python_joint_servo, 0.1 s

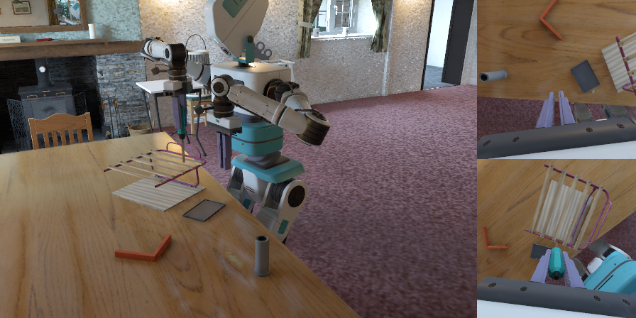R joints 120 12 -93 96 -60 91 -37, 369 7 1065, -1 0 -100, -86 -50 1, 28. L joints 74 63 -53 121 -85 113 -123, 371 290 989, 0 0 -100, 0 -100 0, 12. Torso joints 334. Base. Camera 1086 1335 1477, -56 -76 -35, -80 60 -2
right.servo_j([2.093, 0.215, -1.622, 1.675, -1.053, 1.587, -0.649])
right.gripper.move(0.028)
left.servo_j([1.292, 1.094, -0.924, 2.108, -1.477, 1.978, -2.148])
left.gripper.move(0.012)
torso.move(0.334)
base.move(0.000, 0.000, 0.000)

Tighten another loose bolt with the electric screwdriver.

right.servo_j([2.065, 0.206, -1.643, 1.662, -1.088, 1.564, -0.660])
right.gripper.move(0.000)
left.servo_j([1.291, 1.096, -0.923, 2.110, -1.476, 1.977, -2.147])
